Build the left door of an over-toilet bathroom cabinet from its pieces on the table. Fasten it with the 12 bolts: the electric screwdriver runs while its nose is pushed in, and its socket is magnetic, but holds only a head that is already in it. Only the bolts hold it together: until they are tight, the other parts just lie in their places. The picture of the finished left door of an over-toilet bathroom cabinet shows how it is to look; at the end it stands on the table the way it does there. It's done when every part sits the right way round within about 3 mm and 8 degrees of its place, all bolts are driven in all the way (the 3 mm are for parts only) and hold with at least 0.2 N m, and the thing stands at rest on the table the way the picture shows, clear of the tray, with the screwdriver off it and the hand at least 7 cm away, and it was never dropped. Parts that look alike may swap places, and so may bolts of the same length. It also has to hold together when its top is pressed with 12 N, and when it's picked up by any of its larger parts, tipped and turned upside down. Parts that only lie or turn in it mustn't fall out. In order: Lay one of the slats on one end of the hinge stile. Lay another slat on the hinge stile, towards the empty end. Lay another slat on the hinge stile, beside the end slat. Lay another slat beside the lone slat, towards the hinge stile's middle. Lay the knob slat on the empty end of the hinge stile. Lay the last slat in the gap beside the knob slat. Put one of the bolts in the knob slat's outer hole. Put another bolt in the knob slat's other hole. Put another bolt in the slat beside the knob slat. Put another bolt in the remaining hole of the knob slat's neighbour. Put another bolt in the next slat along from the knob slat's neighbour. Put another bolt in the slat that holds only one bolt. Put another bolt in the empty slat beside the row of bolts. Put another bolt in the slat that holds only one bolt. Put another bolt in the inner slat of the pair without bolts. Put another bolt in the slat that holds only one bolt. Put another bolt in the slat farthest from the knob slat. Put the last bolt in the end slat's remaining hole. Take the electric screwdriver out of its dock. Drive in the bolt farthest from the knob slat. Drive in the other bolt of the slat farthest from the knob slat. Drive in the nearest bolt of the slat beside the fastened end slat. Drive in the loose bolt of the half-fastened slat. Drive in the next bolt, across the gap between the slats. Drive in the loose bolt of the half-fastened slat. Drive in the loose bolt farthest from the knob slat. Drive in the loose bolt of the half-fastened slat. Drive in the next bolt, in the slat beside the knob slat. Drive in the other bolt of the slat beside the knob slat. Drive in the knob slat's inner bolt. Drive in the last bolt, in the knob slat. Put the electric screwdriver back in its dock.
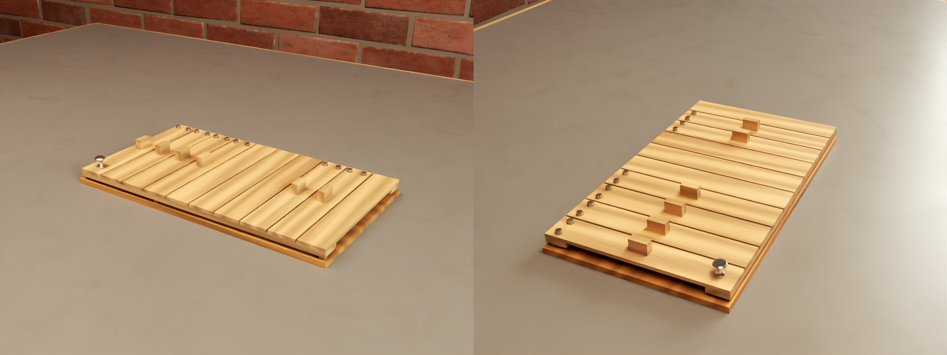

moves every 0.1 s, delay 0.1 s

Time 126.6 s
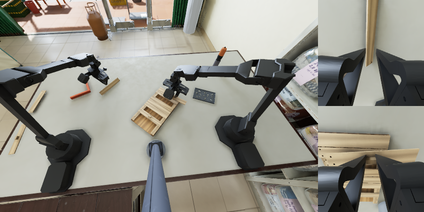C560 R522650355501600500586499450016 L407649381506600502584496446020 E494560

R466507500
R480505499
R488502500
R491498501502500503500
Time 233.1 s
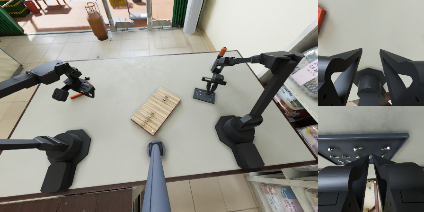C560 R587659365484580442597501475006 L406630340507600501593494464034 E494560

R489468501505495500500
R478467498508490501500
R461472491511482501500
R447478485514476501500
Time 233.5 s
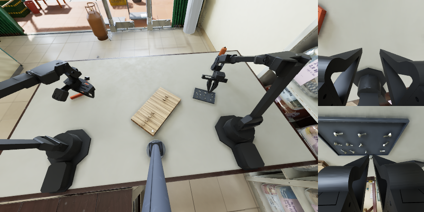C560 R585652364487582444598502480006 L406630340507600501593494464034 E494560

R436485482517472502500
R432489480518471504500
R431491480518472505500
R431492481517473506500
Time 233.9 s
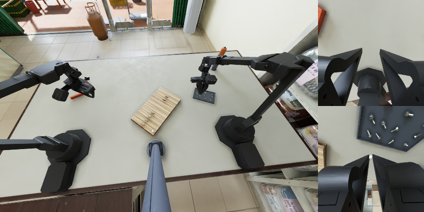C560 R566650358502589454599504511006 L406630340507600501593494464034 E494560

R430493482516475506500
R429494481515476507500
R429496480515477507500 L500491504503499499500
R429496480514478508500
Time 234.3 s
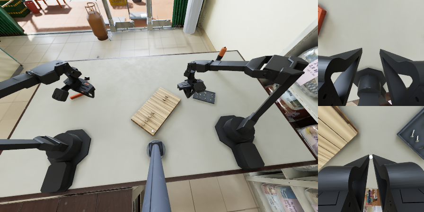C560 R545649351508595470592505538006 L406630340507600501593494464034 E494560

R427494480514479509500
R426492479514481510500
R425492479514482511500
R425491477513483511500
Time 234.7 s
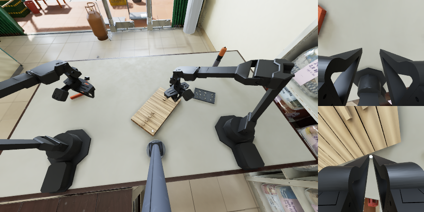C560 R524650344506599485581504559006 L406630340507600501593494464034 E494560

R425491477513484512500
R425490476513485512500
R425489476512486513500
R425488476512487513500
